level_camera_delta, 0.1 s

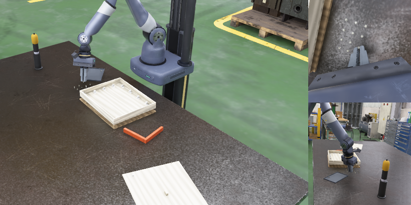R -332 1031 1831, -2 94 -34, -98 5 21, 6. Base. Camera 1062, 3 54 84, 100 -5 0

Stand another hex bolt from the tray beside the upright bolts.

R500508497502490506497 B500500500
